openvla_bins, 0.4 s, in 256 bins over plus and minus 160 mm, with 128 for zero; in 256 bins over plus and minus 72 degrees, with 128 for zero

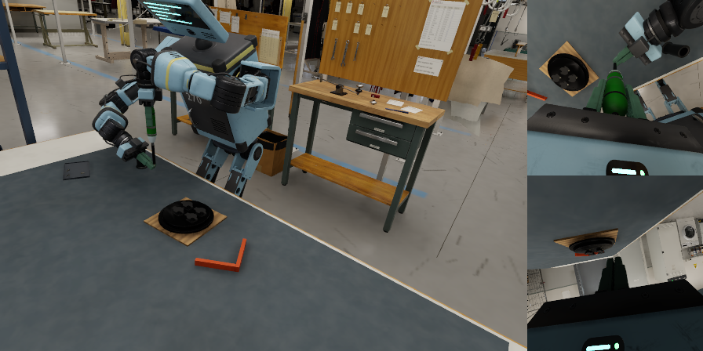R -427 -38 1259, 76 65 -4, 39 -40 83, 2. L -402 -194 1169, -9 88 47, -16 -48 86, 33. Base. Camera 1466, 10 -88 -47

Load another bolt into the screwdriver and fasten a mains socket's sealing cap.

128 128 128 128 128 128 0 129 126 131 124 157 144 0 128 128 128
